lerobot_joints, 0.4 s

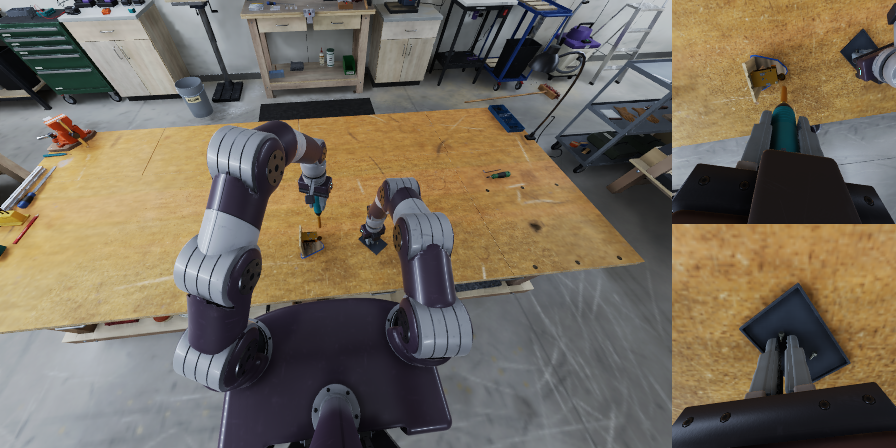R joints 3 69 29 62 0 20 165, 487 -212 19, 0 0 -100, 20 -98 0, 10. L joints -23 39 6 86 0 48 1, 488 7 318, -1 0 -100, -37 -93 0, 29. Torso joints 825. Base. Camera 14 -8 927, 54 -5 -84, -10 -99 0
{"right_j1.pos": 3.1, "right_j2.pos": 69.1, "right_j3.pos": 29.3, "right_j4.pos": 61.6, "right_j5.pos": 0.3, "right_j6.pos": 19.8, "right_j7.pos": 165.3, "right_grip.pos": 11, "left_j1.pos": -23.1, "left_j2.pos": 39.2, "left_j3.pos": 6.3, "left_j4.pos": 86.3, "left_j5.pos": -0.1, "left_j6.pos": 48.2, "left_j7.pos": 1.2, "left_grip.pos": 31, "t1.pos": 824.6, "forward.pos": 0.0, "left.pos": 0.0, "turn_left.pos": 0.0}

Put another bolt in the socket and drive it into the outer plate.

{"right_j1.pos": 3.2, "right_j2.pos": 69.9, "right_j3.pos": 29.2, "right_j4.pos": 61.1, "right_j5.pos": 0.3, "right_j6.pos": 19.6, "right_j7.pos": 165.2, "right_grip.pos": 11, "left_j1.pos": -23.1, "left_j2.pos": 39.1, "left_j3.pos": 6.3, "left_j4.pos": 86.3, "left_j5.pos": -0.1, "left_j6.pos": 48.3, "left_j7.pos": 1.2, "left_grip.pos": 0, "t1.pos": 824.7, "forward.pos": 0.0, "left.pos": 0.1, "turn_left.pos": 0.0}
